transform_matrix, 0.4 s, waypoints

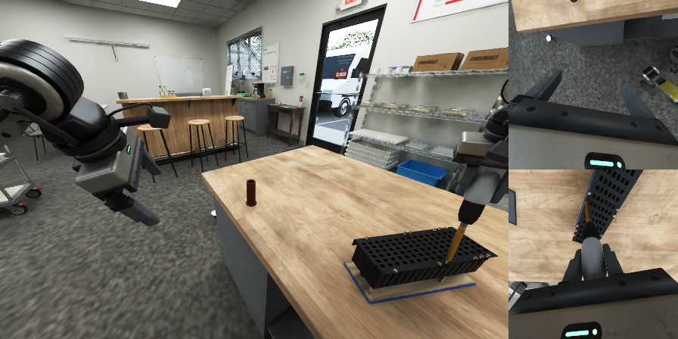R 527 -358 275, 14 -17 -98, 50 86 -8, 35. L 347 280 290, 42 0 -91, -78 -51 -36, 108. Base. Camera 129 22 478, 86 22 -45, 24 -97 0
right matrix: -0.853 0.503 0.138 0.527 0.480 0.860 -0.172 -0.358 -0.205 -0.080 -0.975 0.275; gripper: 0.035
left matrix: 0.466 -0.778 0.422 0.347 -0.858 -0.514 -0.001 0.280 0.218 -0.361 -0.907 0.290; gripper: 0.108
base: 0.000 0.000 0.000

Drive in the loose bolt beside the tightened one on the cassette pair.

right matrix: -0.853 0.503 0.139 0.526 0.480 0.861 -0.171 -0.357 -0.206 -0.080 -0.975 0.271; gripper: 0.025
left matrix: 0.458 -0.783 0.421 0.347 -0.862 -0.507 -0.005 0.280 0.217 -0.361 -0.907 0.289
